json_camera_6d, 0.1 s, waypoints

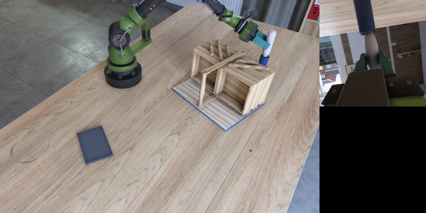R 472 -278 1195, 83 56 -1, 43 -62 65, 33. Camera 1533, 1 -72 -69
{"arm": {"position": [0.472, -0.278, 1.195], "rotation": [-0.359, 0.541, 0.760, 0.434, -0.624, 0.650], "gripper": 0.033}}

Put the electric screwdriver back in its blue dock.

{"arm": {"position": [0.473, -0.272, 1.199], "rotation": [-0.353, 0.539, 0.764, 0.449, -0.619, 0.644], "gripper": 0.000}}
